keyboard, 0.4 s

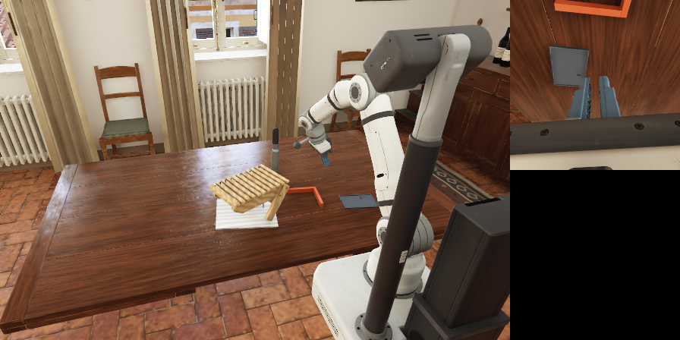R 296 693 1246, 37 92 12, -30 0 95, 10. Base. Camera 874, 0 50 86, 100 0 0

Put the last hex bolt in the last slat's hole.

> d48 f14 w2 i4 q12 l9
